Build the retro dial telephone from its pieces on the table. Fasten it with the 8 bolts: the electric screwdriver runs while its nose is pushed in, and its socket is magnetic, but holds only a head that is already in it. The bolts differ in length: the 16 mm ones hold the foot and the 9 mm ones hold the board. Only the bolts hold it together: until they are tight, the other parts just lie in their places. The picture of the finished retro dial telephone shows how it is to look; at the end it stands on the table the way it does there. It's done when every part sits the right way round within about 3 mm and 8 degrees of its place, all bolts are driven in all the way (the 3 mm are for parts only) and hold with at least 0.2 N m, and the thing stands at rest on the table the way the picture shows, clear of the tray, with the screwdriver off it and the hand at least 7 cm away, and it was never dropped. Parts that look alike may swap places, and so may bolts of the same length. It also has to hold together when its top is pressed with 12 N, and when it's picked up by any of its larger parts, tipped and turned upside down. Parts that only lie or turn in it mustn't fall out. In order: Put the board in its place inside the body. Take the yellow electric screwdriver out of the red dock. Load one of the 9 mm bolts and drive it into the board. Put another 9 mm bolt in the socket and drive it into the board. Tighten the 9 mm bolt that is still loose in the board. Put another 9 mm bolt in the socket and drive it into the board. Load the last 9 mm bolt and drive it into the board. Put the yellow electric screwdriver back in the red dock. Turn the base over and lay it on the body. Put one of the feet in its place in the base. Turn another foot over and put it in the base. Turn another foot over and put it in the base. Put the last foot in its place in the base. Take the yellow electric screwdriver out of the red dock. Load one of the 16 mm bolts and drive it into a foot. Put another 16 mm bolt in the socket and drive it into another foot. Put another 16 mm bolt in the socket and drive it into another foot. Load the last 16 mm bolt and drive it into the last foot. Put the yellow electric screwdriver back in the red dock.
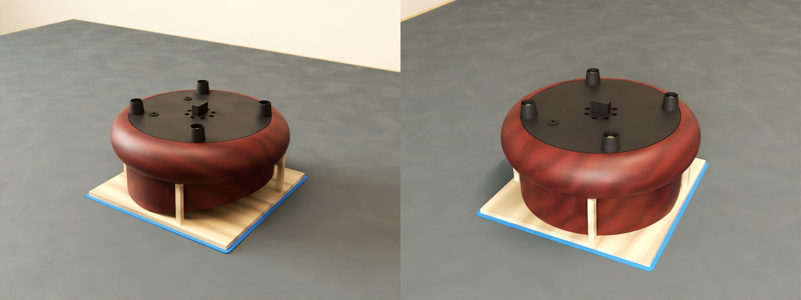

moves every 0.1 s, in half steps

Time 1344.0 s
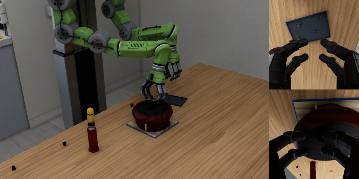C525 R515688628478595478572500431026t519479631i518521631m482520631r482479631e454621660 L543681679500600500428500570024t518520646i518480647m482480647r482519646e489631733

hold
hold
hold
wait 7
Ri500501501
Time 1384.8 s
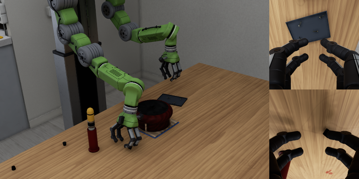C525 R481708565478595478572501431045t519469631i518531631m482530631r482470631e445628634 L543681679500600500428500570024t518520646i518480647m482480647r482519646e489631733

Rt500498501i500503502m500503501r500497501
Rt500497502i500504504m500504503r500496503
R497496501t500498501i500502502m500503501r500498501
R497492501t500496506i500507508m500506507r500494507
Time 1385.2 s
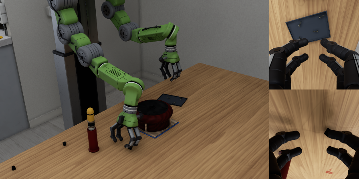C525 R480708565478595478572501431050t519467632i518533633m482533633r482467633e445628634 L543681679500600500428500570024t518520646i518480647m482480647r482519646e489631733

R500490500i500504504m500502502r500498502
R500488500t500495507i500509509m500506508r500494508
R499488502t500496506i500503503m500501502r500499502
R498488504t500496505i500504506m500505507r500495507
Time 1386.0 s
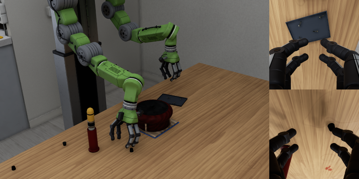C525 R480703565478595478572501431069t519458644i518543644m482543645r482457645e444628635 L543681679500600500428500570024t518520646i518480647m482480647r482519646e489631733

R500492500t500491502i500508502m500509502r500491502
R499494502m500509502r500491502
R499494502
Ri500502500
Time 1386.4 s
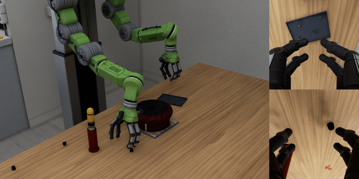C525 R481702565478595478572501431087t519448647i518551647m482551647r482449647e444627635 L543681679500600500428500570024t518520646i518480647m482480647r482519646e489631733

R497496501
R497490501
R497484501
R499480502
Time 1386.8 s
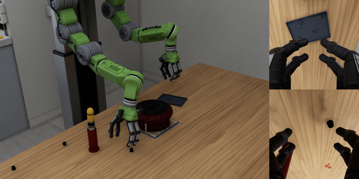C525 R480700565478595478572501431087t519448647i518552647m482552647r482449647e444627635 L543681679500600500428500570024t518520646i518480647m482480647r482519646e489631733

R499478502
R499482502
hold
hold
hold
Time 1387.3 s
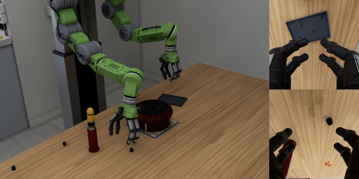C525 R480697565478595478572501431087t519448647i518552647m482552647r482449647e443626636 L543681679500600500428500570024t518520646i518480647m482480647r482519646e489631733

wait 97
Rt500505500i500497500m500496500r500503500
R500500500500496500500t500506500i500496500m500495500r500504500
R503502497500492500500t500509496i500492499m500491498r500508498
R505502494501486498500t500509493i500488492m500489492r500511492
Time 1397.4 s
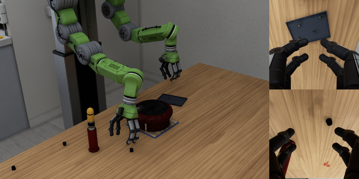C525 R481698564478595477574501433077t519455646i518548647m482547646r482453646e444626635 L543681679500600500428500570024t518520646i518480647m482480647r482519646e489631733

R506504492501480498500t500507493i500488489m500487487r500512488
R507506490501476498500t500506492i500488485m500489486r500512486
R508508488501472498500t500507491i500489490m500490491r500511491
R509506489501470498500t500510492i500489495m500490496r500511495
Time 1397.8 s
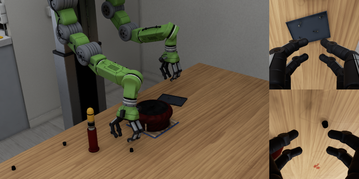C525 R483699562483595475585501447050t519465636i518531632m482531632r482469632e443627635 L543681679500600500428500570024t518520646i518480647m482480647r482519646e489631733

R509506489501470498500i500492499m500497499
R508506488500470500500t500505498m500495500
R509508489500470500500t500504499
R509508489498470499500t500496502i500498499m500499499
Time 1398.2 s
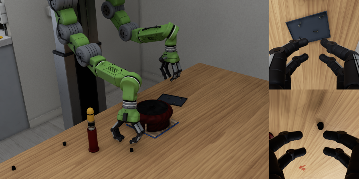C525 R485701559489596473595501468035t519473631i518524631m482525631r482476631e443628634 L543681679500600500428500570024t518520646i518480647m482480647r482519646e489631733

R509508489498470499500t500501499i500494498m500493498r500506498
R508510488498470499500t500504497i500490496m500489496r500510496
R508508486498472499500t499510495i500487494m500485494r500514494
R508504488498476499500t500500501i500504502m500503502r500496502
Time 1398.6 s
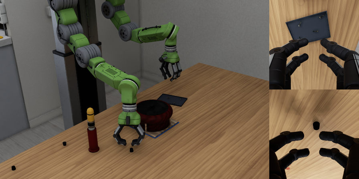C525 R488704556496595471600501491022t519477629i518515627m482515627r482485627e442629633 L543681679500600500428500570024t518520646i518480647m482480647r482519646e489631733

R506502492498480499500t500500502
R504500495498486499500
R503500499498492499500r500496501
Rm500502500
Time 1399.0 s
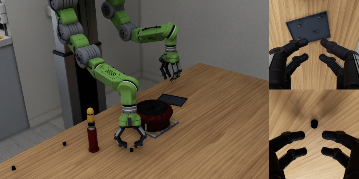C525 R489704554500595469600501502029t519477631i518522631m482522631r482477631e442629633 L543681679500600500428500570024t518520646i518480647m482480647r482519646e489631733

Ri500501500
hold
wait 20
R499504502
R499512502t500502500i500498500m500498500r500501500
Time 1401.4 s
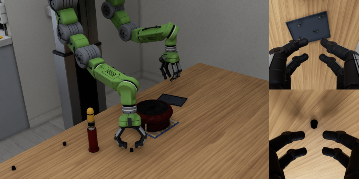C525 R489705554500595469600501502030t519477631i518523631m482523631r482477630e442630633 L543681679500600500428500570024t518520646i518480647m482480647r482519646e489631733

R499520502t500503499i500496498m500497499r500503499
R500526500499500502500t500504499i500494498m500495498r500505498
R499526502t500504498i500494497m500494497r500506497
R499518502i500495498m500495498r500505498
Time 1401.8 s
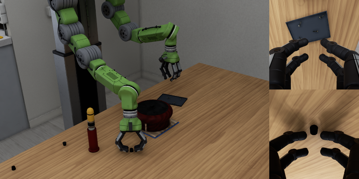C525 R489710554499595469600502502021t519481630i518518629m482519629r482481629e443630631 L543681679500600500428500570024t518520646i518480647m482480647r482519646e489631733

R499512502t500503499i500496499m500496499r500504499
R497508501t500498502i500504503m500503503r500497503
Ri500505503m500504503r500496503
Rm500504502
